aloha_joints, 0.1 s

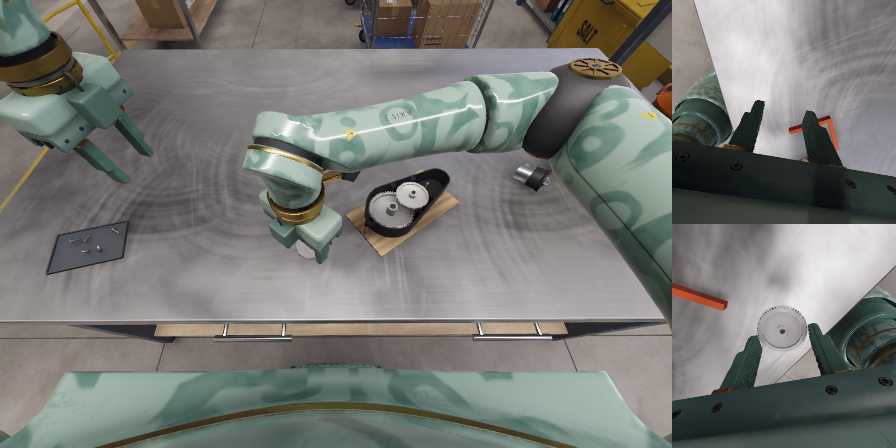R joints 94 5 -95 108 -131 105 110, 354 48 881, -1 0 -100, -63 -78 0, 53. L joints 103 65 -80 119 140 -124 -9, 431 297 1002, 0 -1 -100, 96 -29 0, 44. Torso joints 266. Base. Head 0 60. Camera 163 0 1284, 50 0 -87, 0 -100 0
[1.796, 1.139, -1.394, 2.078, 2.450, -2.172, -0.159, 0.40, 1.644, 0.080, -1.650, 1.888, -2.280, 1.838, 1.919, 0.48, 0.266, 0.000, 0.000, 0.000, 0.000, 1.046]

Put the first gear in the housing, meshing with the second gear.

[1.795, 1.142, -1.393, 2.080, 2.449, -2.171, -0.161, 0.40, 1.644, 0.077, -1.650, 1.888, -2.280, 1.839, 1.920, 0.40, 0.266, -0.001, -0.055, 0.000, -0.003, 1.044]
